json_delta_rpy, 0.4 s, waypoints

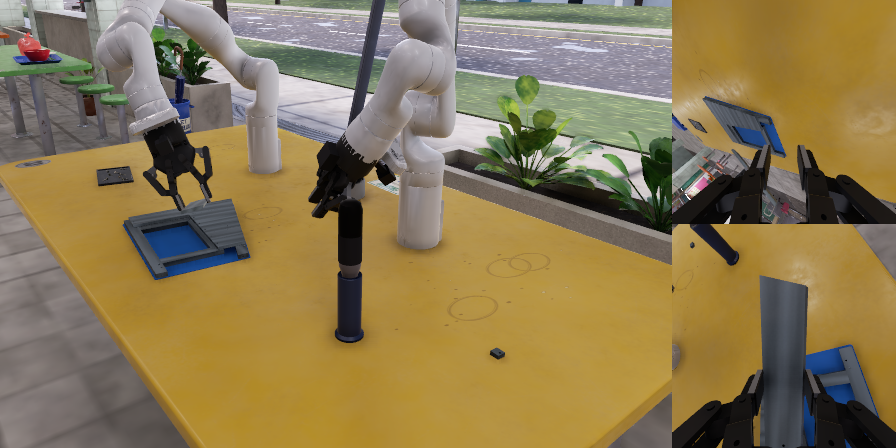R 494 138 147, -15 46 -88, 87 -36 -33, 43. L 339 349 167, 21 -55 -80, 37 81 -46, 30. Camera 914 1144 536, -56 -73 -39, -79 61 0

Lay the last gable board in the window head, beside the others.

{"right": {"position": {"x": -1.8, "y": 1.8, "z": -20.8}, "rotation": {"roll": -7.6, "pitch": -10.4, "yaw": 27.9}, "grip": 0.40}, "left": {"position": {"x": -57.1, "y": 72.9, "z": -20.6}, "rotation": {"roll": 12.7, "pitch": -3.8, "yaw": -16.8}}}
